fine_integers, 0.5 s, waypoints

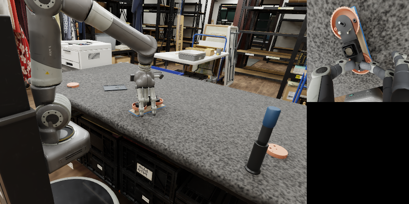R 433 -130 50, 7 11 -99, -53 -84 -13, 10, tips 0 -18 158, 30 103 173, 0 15 160, -30 103 172. Base. Camera -236 -680 427, 75 53 -40, 60 -80 7
43343,-12995,5008,-28964,8435,-523,955,0,-1767,15778,3034,10272,17251,0,1518,16019,-3034,10269,17215,0,0,0

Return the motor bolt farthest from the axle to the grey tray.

43548,-12949,4991,-28409,10214,-622,0,0,-1471,15582,3034,10262,17260,0,1041,15773,-3034,10279,17207,0,1,0
